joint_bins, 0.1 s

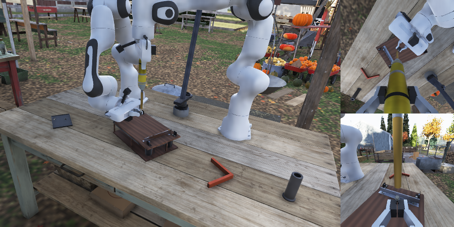R joints -4 23 23 143 104 78 13, 438 -33 166, 0 100 0, 100 0 0, 2. L joints 40 -4 5 113 0 71 -4, 438 -19 398, 0 2 -100, -75 -66 -1, 34. Camera 1263 511 648, -82 -38 -43, -45 89 8

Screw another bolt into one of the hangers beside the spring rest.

129 126 129 128 130 127 129 17 128 128 128 128 128 128 128 0
